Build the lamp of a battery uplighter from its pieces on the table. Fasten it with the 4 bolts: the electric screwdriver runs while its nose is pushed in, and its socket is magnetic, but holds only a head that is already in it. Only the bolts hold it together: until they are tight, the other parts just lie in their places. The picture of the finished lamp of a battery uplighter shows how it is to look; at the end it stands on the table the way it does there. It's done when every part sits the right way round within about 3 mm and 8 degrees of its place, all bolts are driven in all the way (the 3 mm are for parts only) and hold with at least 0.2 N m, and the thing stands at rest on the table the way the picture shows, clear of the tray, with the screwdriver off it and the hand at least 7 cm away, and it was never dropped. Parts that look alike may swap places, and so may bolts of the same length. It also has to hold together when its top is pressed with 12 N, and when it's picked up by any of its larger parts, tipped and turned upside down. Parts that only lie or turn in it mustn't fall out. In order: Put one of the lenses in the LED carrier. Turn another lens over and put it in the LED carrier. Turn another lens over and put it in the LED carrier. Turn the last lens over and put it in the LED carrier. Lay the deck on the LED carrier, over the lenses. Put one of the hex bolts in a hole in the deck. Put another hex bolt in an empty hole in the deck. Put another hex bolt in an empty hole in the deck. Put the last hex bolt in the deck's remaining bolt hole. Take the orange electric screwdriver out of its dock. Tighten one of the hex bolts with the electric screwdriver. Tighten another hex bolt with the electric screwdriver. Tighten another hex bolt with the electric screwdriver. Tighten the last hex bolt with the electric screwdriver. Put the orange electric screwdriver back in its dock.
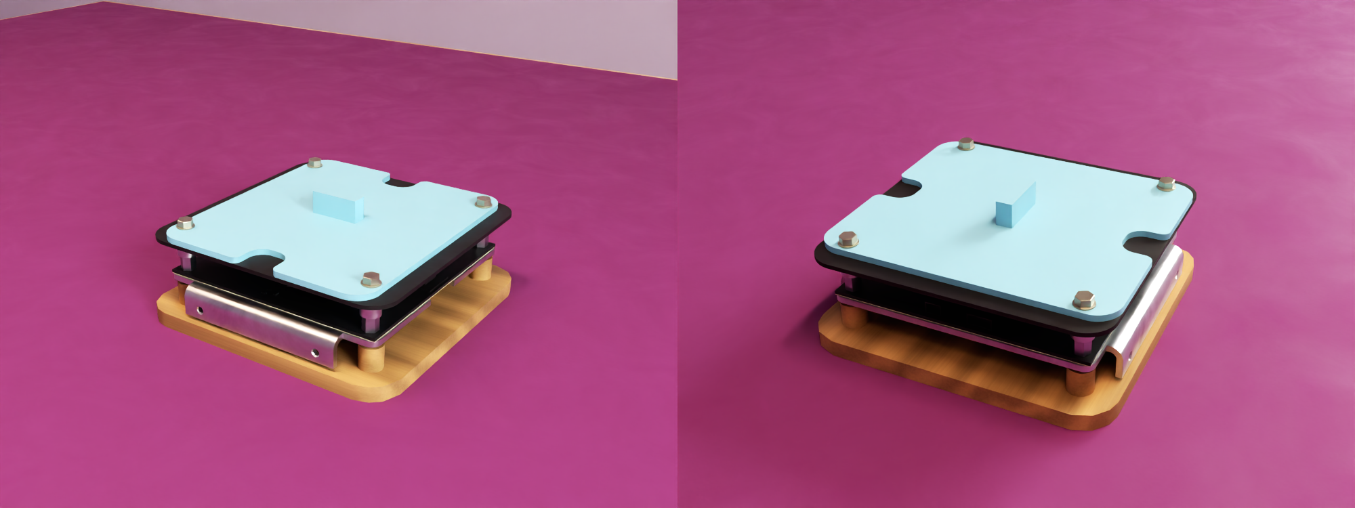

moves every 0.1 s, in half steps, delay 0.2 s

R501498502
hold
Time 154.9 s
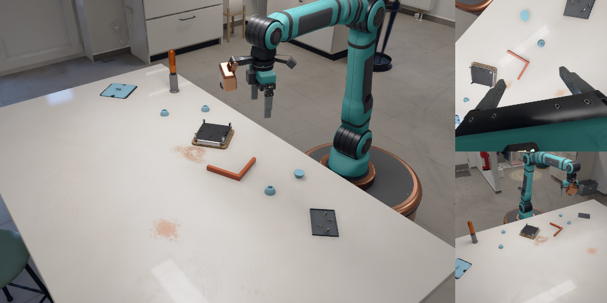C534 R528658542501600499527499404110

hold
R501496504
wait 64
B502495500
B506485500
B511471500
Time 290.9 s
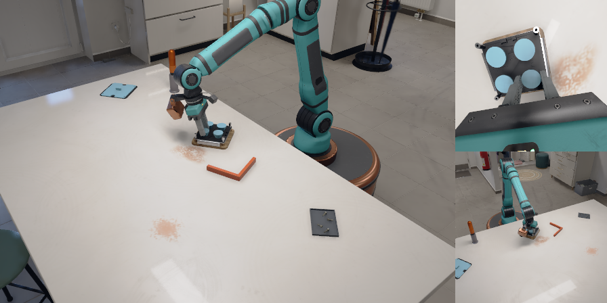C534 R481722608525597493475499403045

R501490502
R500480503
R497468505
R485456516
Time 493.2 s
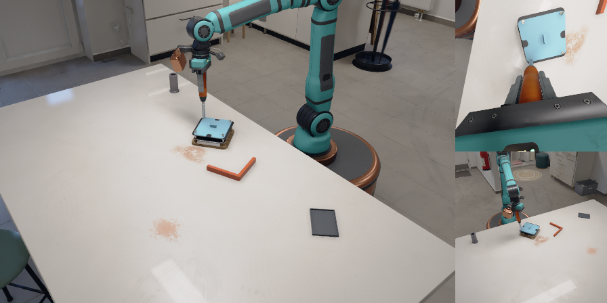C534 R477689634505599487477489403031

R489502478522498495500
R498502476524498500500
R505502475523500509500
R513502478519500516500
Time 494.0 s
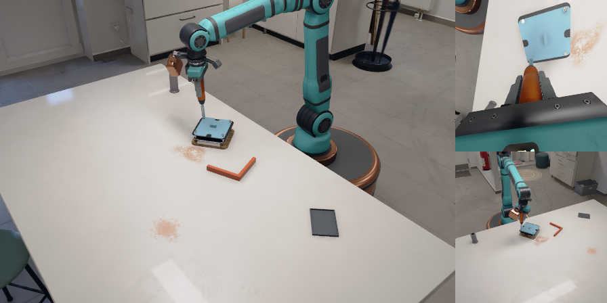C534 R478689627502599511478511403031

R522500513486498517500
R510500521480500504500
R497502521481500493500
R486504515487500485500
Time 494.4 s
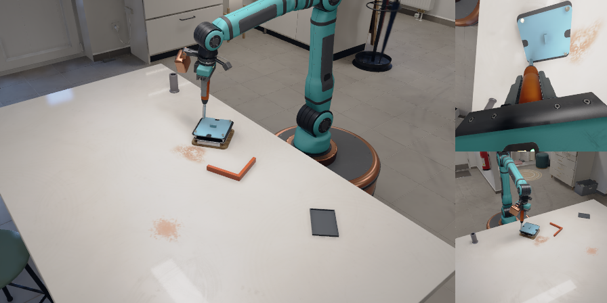C534 R481689629491600503477501403031

R485506507494500484500
R490504503498500489500
R496504501
hold
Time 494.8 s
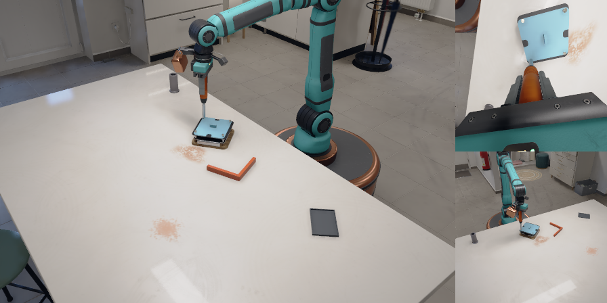C534 R479689630499600499477499403031

hold
hold
hold
hold
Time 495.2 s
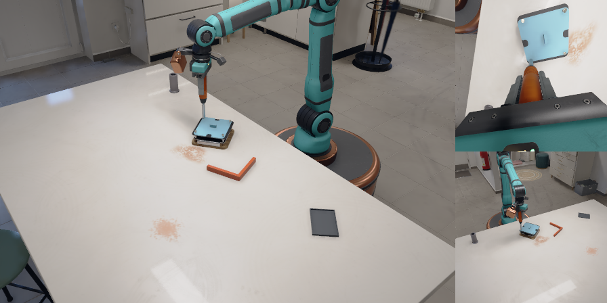C534 R479690630499600499477499403031

hold
hold
hold
hold
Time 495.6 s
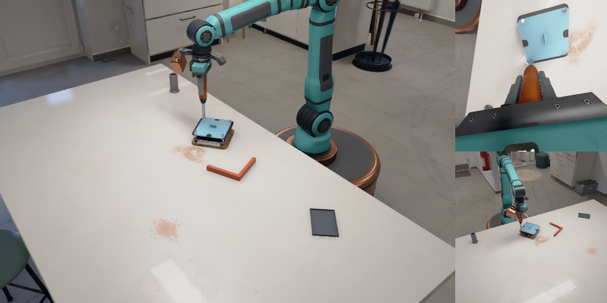C534 R479690630499600499477499403031

hold
R501508502
R503516500
R503524500
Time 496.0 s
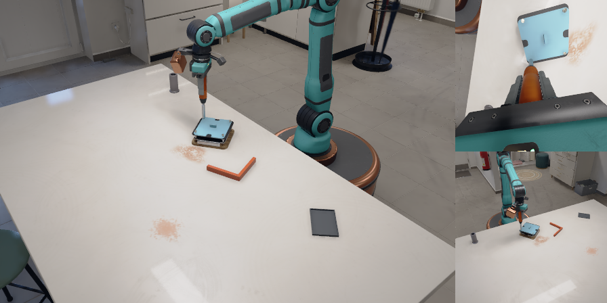C534 R479690630499600499477499403031

R503526500
R501530502
R500530500
hold
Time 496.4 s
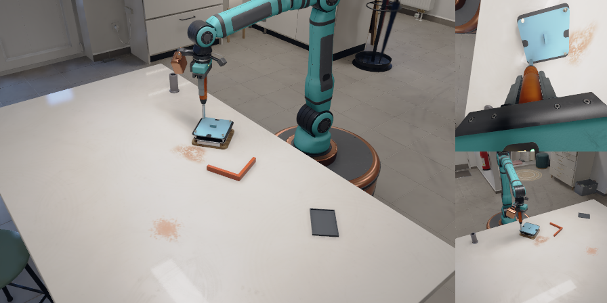C534 R479690631499600498477498403031

R500530500
hold
R501530502
hold
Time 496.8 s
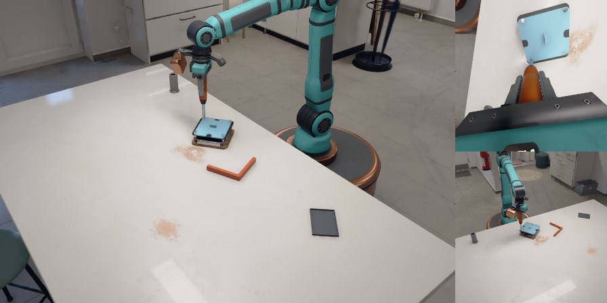C534 R479691631499600498477498403031

R501530502
hold
hold
hold
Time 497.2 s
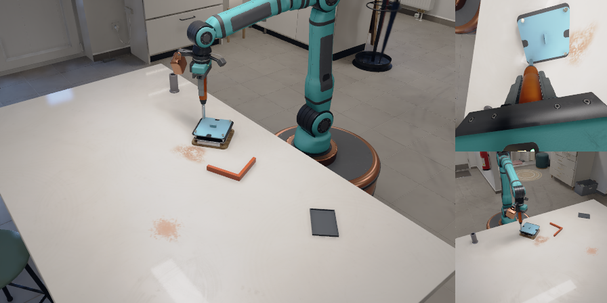C534 R479691631499600498477498403031

R500530500
hold
hold
R503530500
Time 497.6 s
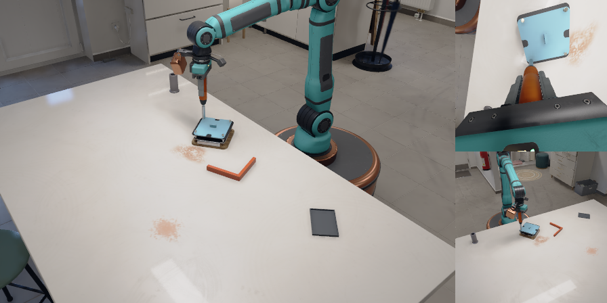C534 R479691631500600498477498403031

hold
hold
hold
hold
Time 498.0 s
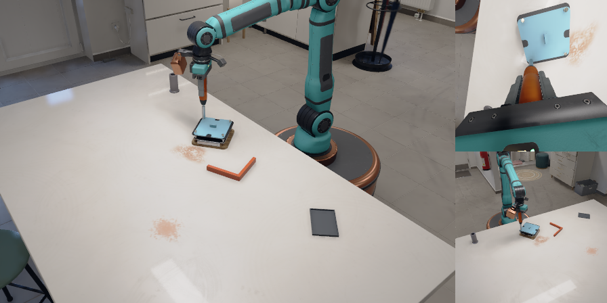C534 R479691631499600498477498403031

hold
R501518502
R501502502
R501494502
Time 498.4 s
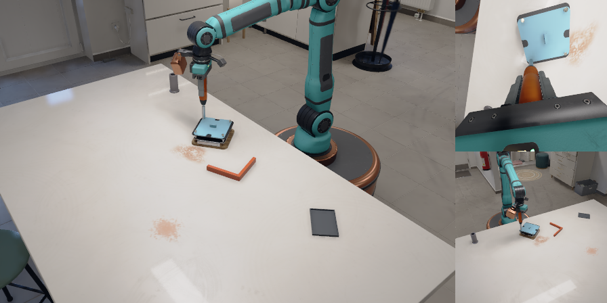C534 R479691630499600498477498403031

R503494500
hold
hold
hold
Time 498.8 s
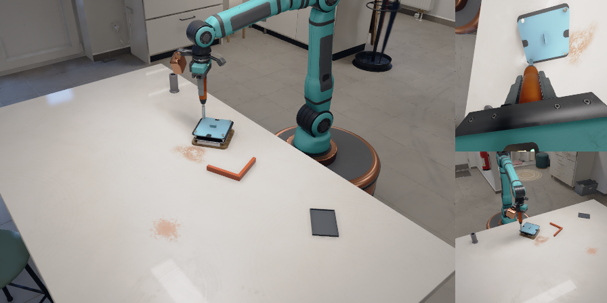C534 R479690630499600499477499403031

hold
hold
hold
hold
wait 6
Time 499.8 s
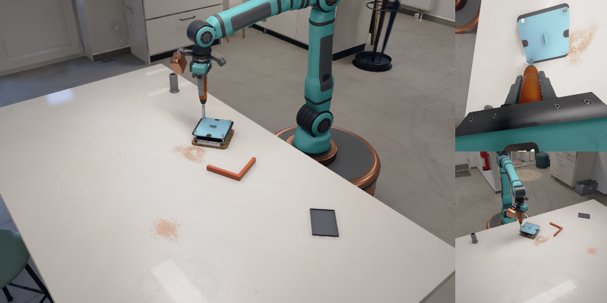C534 R479690630499600499477499403031

hold
hold
hold
hold
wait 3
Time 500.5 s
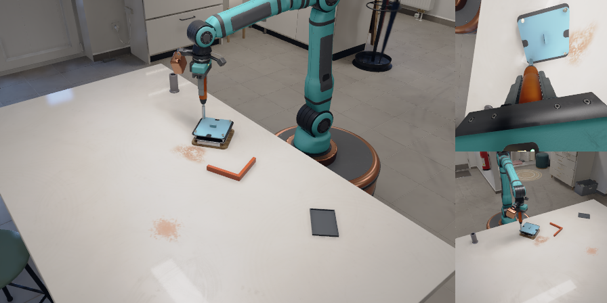C534 R479690630499600499477499403031

hold
hold
hold
hold
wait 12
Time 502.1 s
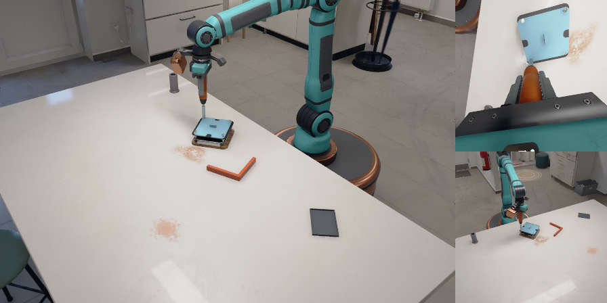C534 R479690630499600499477499403031

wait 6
R501500502500500500500
R505500496504500502500
R509500489511500507500
R513500484516500510500
R514500483518500511500
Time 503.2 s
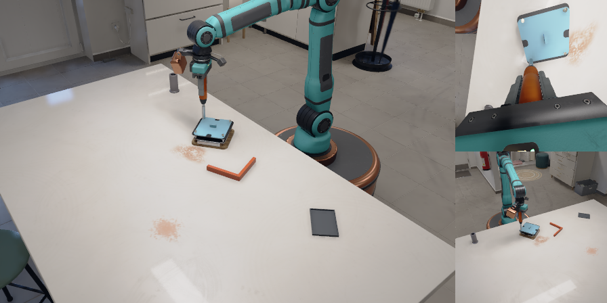C534 R479690630498600501477501403031

R514502483516500510500
R514502483516500510500
R514502483516500510500
R514504483516500510500
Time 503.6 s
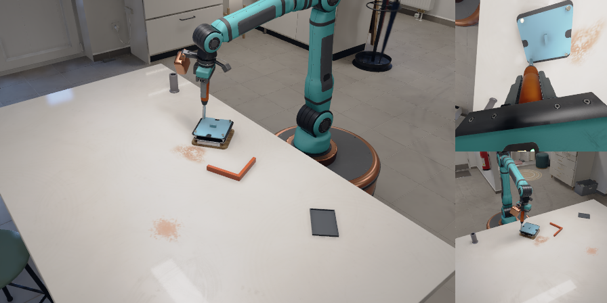C534 R482690626490599513477511403031

R514504483516500510500
R514504483516500510500
R513504484516500510500
R513506484516500510500
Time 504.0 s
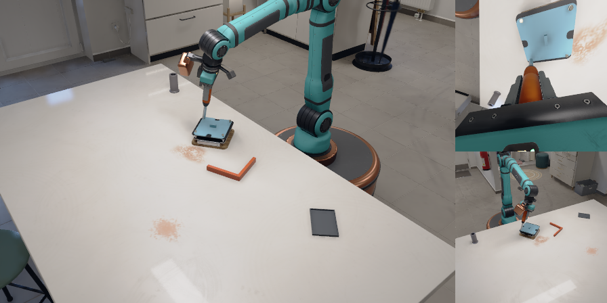C534 R484691623484596524476520405031

R513506484515500508500
R514506483515500508500
R514506483515500508500
R514508483515500508500
